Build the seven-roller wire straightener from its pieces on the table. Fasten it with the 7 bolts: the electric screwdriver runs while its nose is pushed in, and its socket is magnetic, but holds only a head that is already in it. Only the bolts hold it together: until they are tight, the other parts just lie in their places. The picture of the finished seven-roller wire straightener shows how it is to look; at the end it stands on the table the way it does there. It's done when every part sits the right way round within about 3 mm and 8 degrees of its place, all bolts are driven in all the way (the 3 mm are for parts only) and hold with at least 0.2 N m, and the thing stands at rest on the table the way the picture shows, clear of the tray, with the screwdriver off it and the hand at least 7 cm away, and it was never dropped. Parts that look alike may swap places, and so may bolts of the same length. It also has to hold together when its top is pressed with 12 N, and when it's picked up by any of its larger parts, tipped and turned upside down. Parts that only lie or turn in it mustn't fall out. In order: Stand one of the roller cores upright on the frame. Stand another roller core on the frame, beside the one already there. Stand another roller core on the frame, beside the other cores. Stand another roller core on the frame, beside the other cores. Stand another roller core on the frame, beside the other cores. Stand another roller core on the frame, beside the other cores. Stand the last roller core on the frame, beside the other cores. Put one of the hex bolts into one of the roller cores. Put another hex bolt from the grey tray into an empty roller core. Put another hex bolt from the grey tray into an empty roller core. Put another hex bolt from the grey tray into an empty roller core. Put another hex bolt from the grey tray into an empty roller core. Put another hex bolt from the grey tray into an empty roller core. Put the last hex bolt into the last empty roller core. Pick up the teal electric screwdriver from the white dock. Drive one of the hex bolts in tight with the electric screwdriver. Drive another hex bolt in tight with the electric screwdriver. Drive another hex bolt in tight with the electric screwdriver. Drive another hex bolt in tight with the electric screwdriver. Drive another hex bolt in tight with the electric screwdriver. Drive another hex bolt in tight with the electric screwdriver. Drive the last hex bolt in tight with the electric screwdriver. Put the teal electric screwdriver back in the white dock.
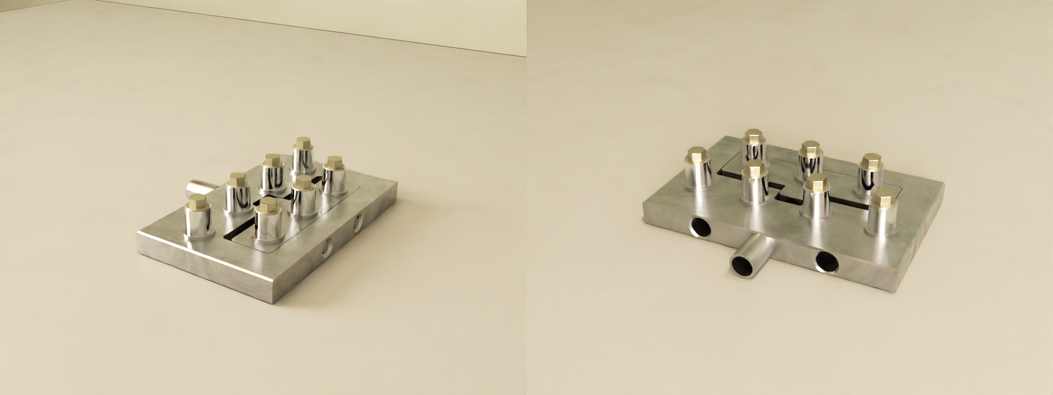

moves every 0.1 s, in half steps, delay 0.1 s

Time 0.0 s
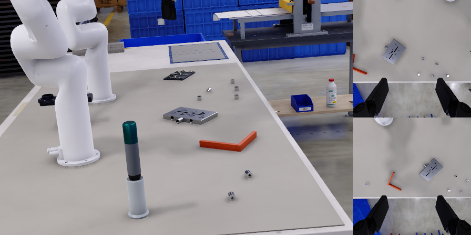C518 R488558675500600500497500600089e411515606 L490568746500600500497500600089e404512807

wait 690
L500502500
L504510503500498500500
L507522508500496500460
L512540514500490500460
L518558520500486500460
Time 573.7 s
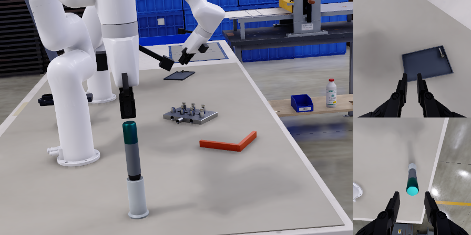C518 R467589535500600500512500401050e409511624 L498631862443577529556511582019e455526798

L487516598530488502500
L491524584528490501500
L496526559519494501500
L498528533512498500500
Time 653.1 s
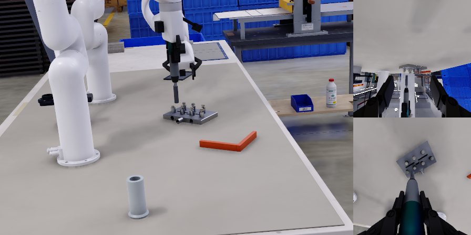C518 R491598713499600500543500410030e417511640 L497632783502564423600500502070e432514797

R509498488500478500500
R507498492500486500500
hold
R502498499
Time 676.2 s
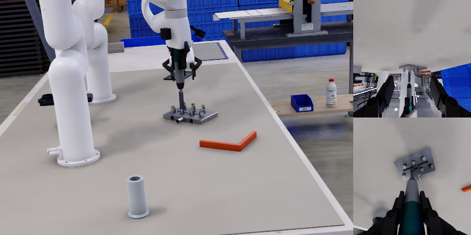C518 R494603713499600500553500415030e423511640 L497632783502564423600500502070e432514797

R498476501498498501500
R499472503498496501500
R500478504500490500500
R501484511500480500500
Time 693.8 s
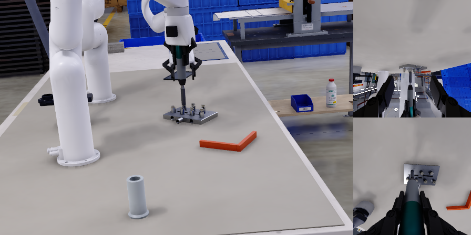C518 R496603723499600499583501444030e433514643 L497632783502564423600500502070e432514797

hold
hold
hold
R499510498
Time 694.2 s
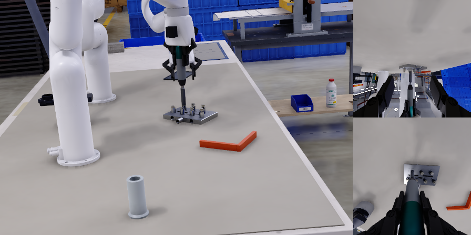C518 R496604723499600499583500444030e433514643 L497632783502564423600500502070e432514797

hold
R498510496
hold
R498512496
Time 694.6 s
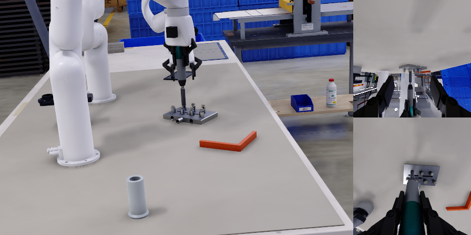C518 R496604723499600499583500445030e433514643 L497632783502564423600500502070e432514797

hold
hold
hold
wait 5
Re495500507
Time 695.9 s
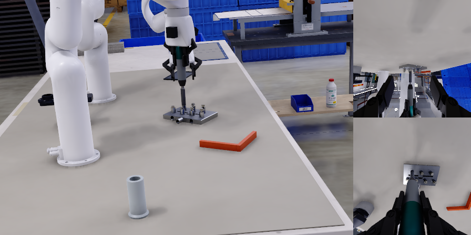C518 R496604723499600499583501444030e432514643 L497632783502564423600500502070e432514797

hold
R496504497
R496496497
R497488499
R499482498
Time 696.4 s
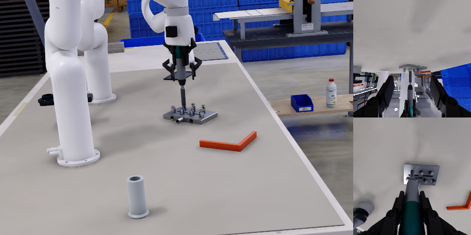C518 R496603723499600500583500444030e432513643 L497632783502564423600500502070e432514797

R503474494499502503500
R509474488499506503500
R522480477500512500500
R530486468500516500500
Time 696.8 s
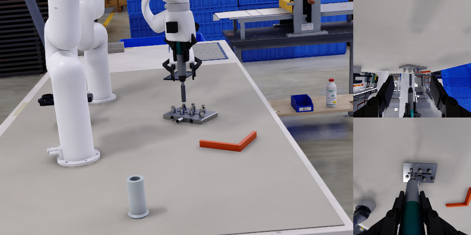C518 R497599721498600499581501442030e431513643 L497632783502564423600500502070e432514797

R530492468500514500500
R522498474500510500500
R509496491500506500500
R503498496
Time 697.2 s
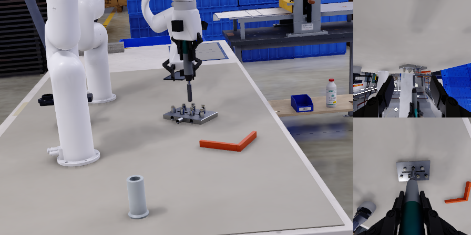C518 R502598715498600500576501435030e430513641 L497632784502564423600500502070e432514797

hold
hold
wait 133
R504500503500494500500
R506502506500490500500
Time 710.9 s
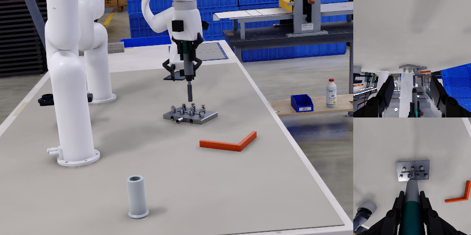C518 R502598715498600500575501434030e430513641 L497632783502564423600500502070e432514797

R507502508500488500500
R506502506500488500500
R508502507502488499500
R508502507500488500500
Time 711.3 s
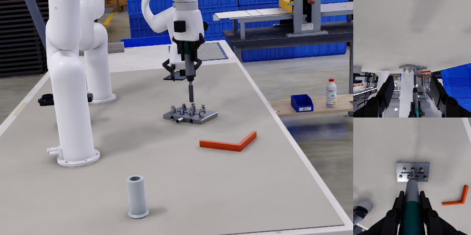C518 R504599717498600499581501441030e432513642 L497632783502564423600500502070e432514797

R505502504500492500500
R501504502
R498506501
R500504500
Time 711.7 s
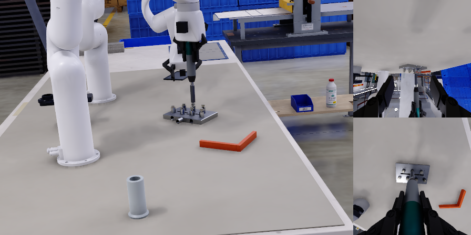C518 R504600717498600500584501445030e434514643 L497632783502564423600500502070e432514797

R500504500
hold
R499502498
R500500496
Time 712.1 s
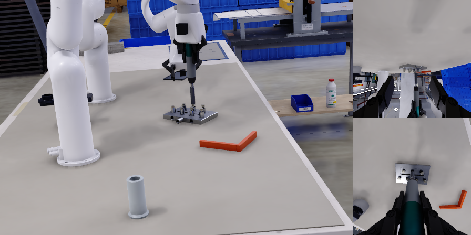C518 R504601717498600500584501445030e434514643 L497632783502564423600500502070e432514797

hold
hold
hold
hold
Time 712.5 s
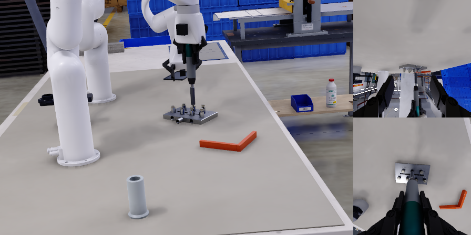C518 R504601717498600500584501445030e433514642 L497632783502564423600500502070e432514797

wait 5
R500500500
R500504500
R500508500
R499510498
R496512497
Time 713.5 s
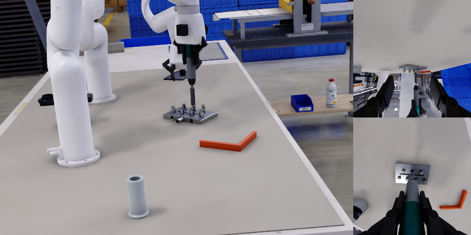C518 R504602717498600500584502445030e434514643 L497632783502564423600500502070e432514797

hold
hold
R499510498
hold
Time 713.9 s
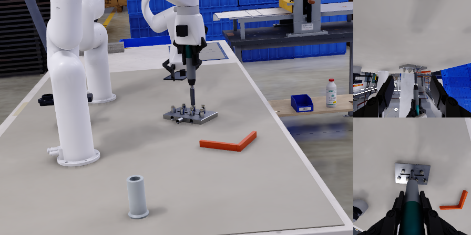C518 R504602717498600500584501445030e434514643 L497632783502564423600500502070e432514797

R498510496
R498510496
hold
R499510498
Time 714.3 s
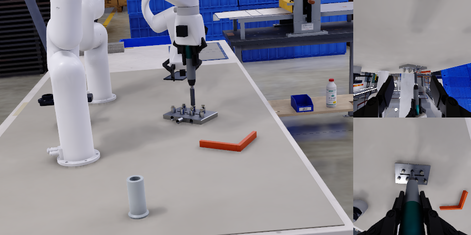C518 R504603717498600500584501445030e434514642 L497632783502564423600500502070e432514797

hold
hold
R496510497
hold
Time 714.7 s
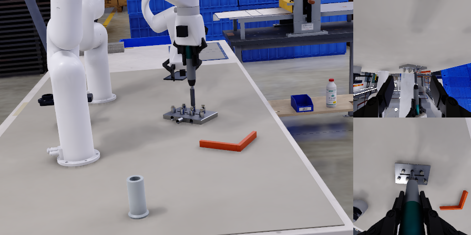C518 R504603717498600500584501445030e434514643 L497632783502564423600500502070e432514797

R499510498
R499510498
hold
hold
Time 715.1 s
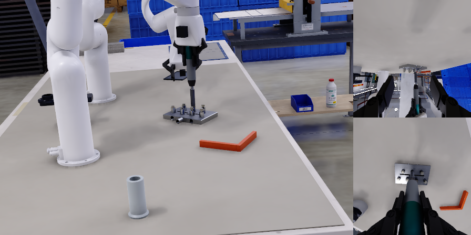C518 R504603717498600500584501445030e434514643 L497632783502564423600500502070e432514797

R499510498
hold
R499510498
hold
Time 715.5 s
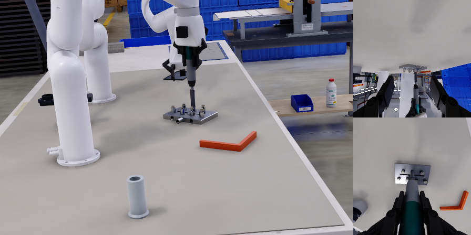C518 R504603717498600500584501445030e434514643 L497632783502564423600500502070e432514797

R498510496
hold
R499510498
R499510498
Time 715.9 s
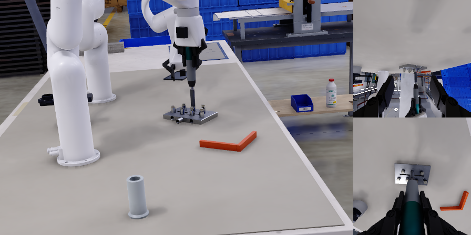C518 R504604717498600500584501445030e434514643 L497632783502564423600500502070e432514797

hold
R498510496
R499510498
hold
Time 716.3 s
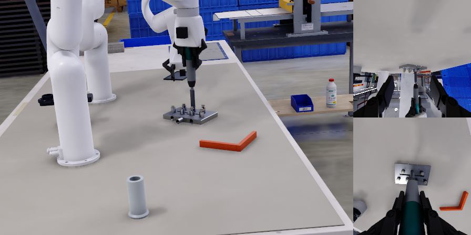C518 R504604717498600500584501446030e434514643 L497632783502564423600500502070e432514797

hold
hold
R498510496
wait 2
R499510498
hold
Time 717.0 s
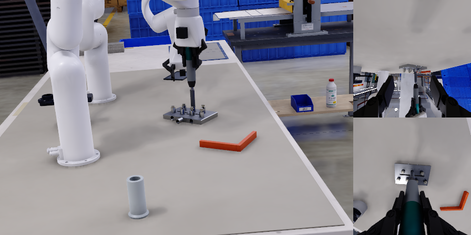C518 R504604717498600500584501445030e434514643 L497632783502564423600500502070e432514797

hold
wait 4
R498504496
R498496496
R499488498
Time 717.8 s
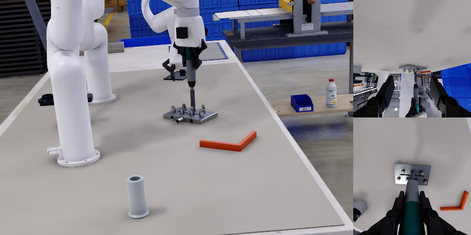C518 R504604717498600500584501445030e434514643 L497632783502564423600500502070e432514797

R499480498
R503472496498496501500
R506470494498490501500
R511484487498482501500
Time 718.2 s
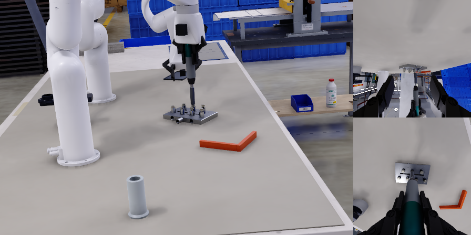C518 R504600716499600500585501447030e432513642 L497632783502564423600500502070e432514797

R518488483500472500500
R524492478500466500500
R526496477500464500500
R522500479500468500500
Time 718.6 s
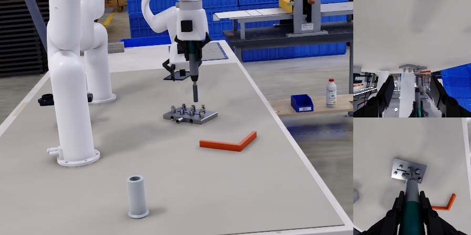C518 R508598712499600499594501466030e433513641 L497632784502564423600500502070e432514797

R519500481500472500500
R515496485500478500500
R509498491500486500500
R504498495499492498500
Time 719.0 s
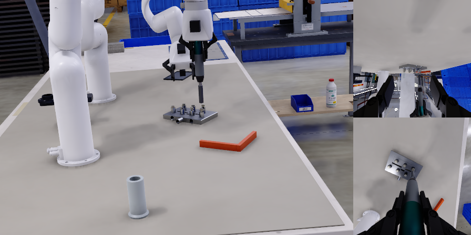C518 R511598709499600499599501483030e434513641 L497632783502564423600500502070e432514797

hold
R501498502500500500500
hold
R500498500
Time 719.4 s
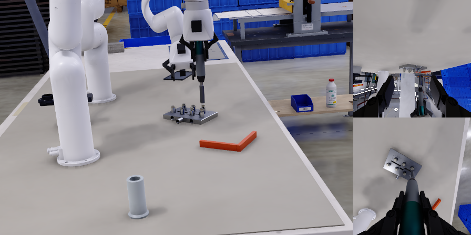C518 R512598708499600499599501486030e434514641 L497632783502564423600500502070e432514797

hold
hold
hold
hold
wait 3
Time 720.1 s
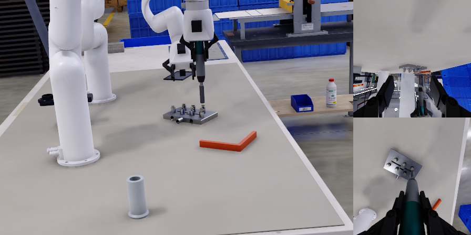C518 R512598708499600499599501486030e434514641 L497632783502564423600500502070e432514797

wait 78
R501498502
R501500506500504500500
R500502509500506500500
R500502509500506500500
R501502511500506500500
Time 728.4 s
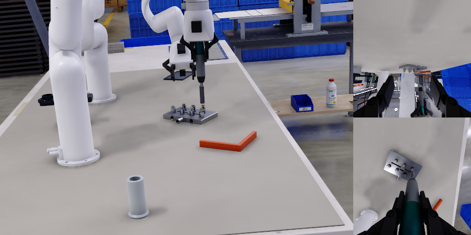C518 R512599709499600498599501483030e435514641 L497632783502564423600500502070e432514797

R501502511500506500500
R500504509500504500500
R500504504
R500506500
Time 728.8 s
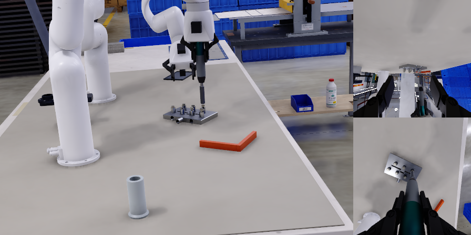C518 R512600711499600499598501480030e436514642 L497632783502564423600500502070e432514797

R500504500
R502504499
hold
R499504498
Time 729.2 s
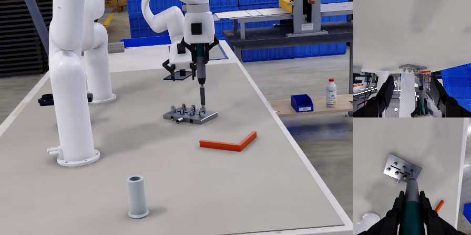C518 R513601711499600499598501480030e437514642 L497632783502564423600500502070e432514797

R495504498500502500500
hold
R496504500
hold
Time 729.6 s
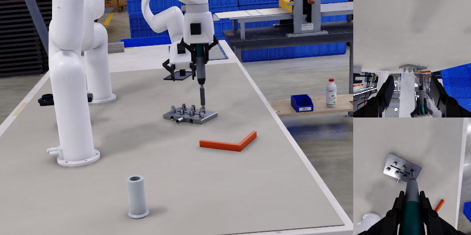C518 R512601711500600498598500479030e436514642 L497632783502564423600500502070e432514797

hold
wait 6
R498500501
R498494501
R499488498
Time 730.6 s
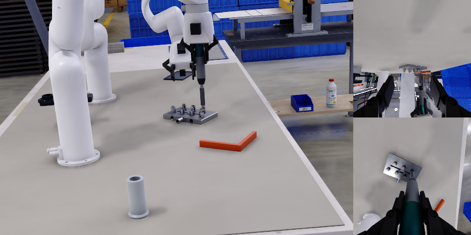C518 R512601711499600498598500479030e436514642 L497632783502564423600500502070e432514797

R502482495
R503482489
R500490487
R500496488
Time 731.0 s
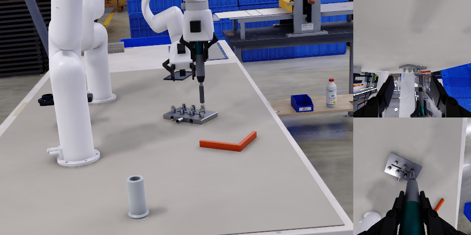C518 R512598709499600499598501479030e434514641 L497632783502564423600500502070e432514797

R500496496
R501498497
hold
hold
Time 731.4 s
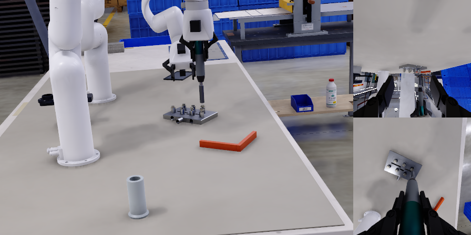C518 R512598708499600499598501479030e434513641 L497632783502564423600500502070e432514797

hold
hold
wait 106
R500500504
R500504509
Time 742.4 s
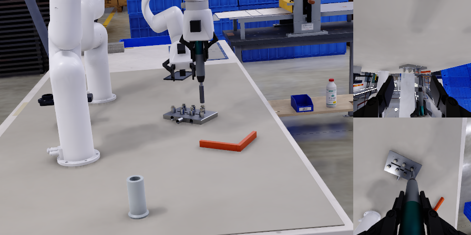C518 R512598708499600499598501479030e434513641 L497632783502564423600500502070e432514797

R500506512
R500504509
R501502506
R501506502
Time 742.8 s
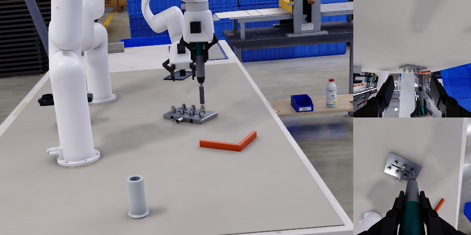C518 R512599710499600499598501479030e435514642 L497632783502564423600500502070e432514797

R500506500
R500504500
R500502500
R500504500
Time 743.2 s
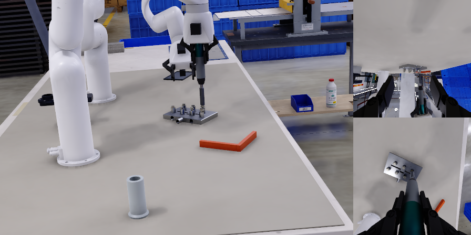C518 R512601711499600499598501479030e436514642 L497632783502564423600500502070e432514797

R499502503
R500502504
R500498504
hold
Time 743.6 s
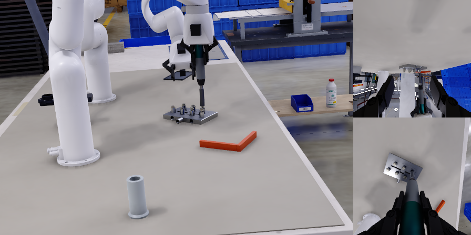C518 R512602711499600498598501479030e436514642 L497632783502564423600500502070e432514797

hold
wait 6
R500500500
R500504500
R499508498
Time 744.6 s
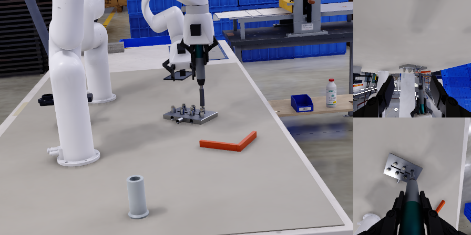C518 R512602711499600499598501479030e436514642 L497632783502564423600500502070e432514797

R499510498
R496512497
hold
R496510497
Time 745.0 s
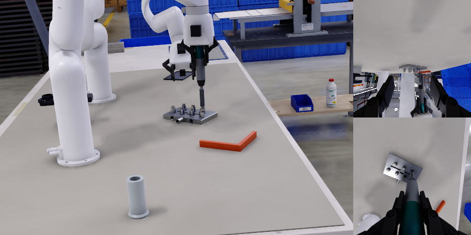C518 R512602711499600499598500479030e436514642 L497632783502564423600500502070e432514797

hold
hold
R498512496
hold
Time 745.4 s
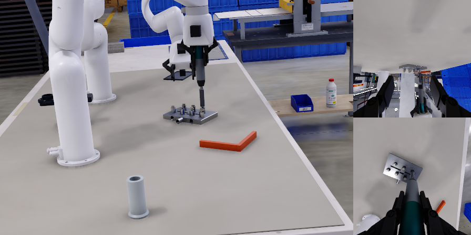C518 R512602711499600499598500479030e436514642 L497632783502564423600500502070e432514797

hold
hold
R497512499
hold
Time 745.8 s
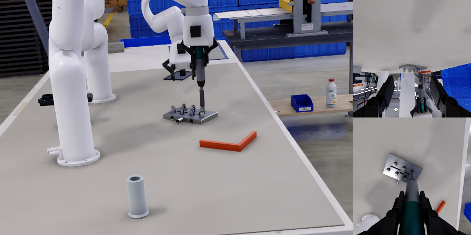C518 R512603711499600499598501479030e436514642 L497632783502564423600500502070e432514797

hold
R498510496
hold
R498512496
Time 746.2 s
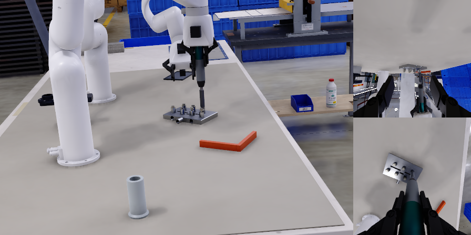C518 R512603711499600499598500479030e436514642 L497632783502564423600500502070e432514797

hold
hold
hold
hold
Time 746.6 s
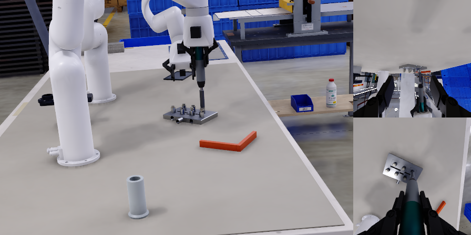C518 R512603711499600499598501479030e436514642 L497632783502564423600500502070e432514797

R496510497
R496512497
hold
hold
